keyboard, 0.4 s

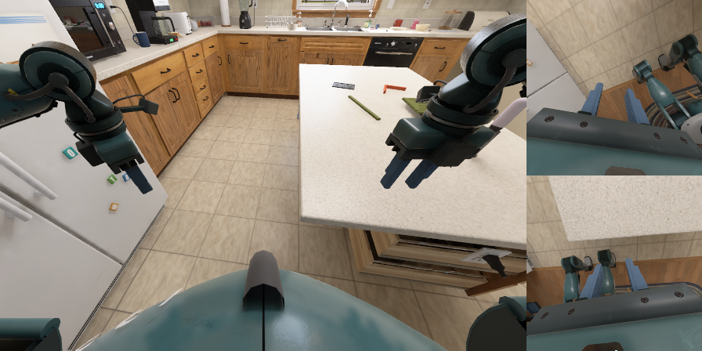R 266 248 234, 0 100 1, 100 0 1, 40. L -264 275 260, 0 100 0, 70 0 -72, 40. Base. Head 0 45. Camera 434, 0 71 71, 100 0 0

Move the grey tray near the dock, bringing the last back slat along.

B 12 42 -6.5
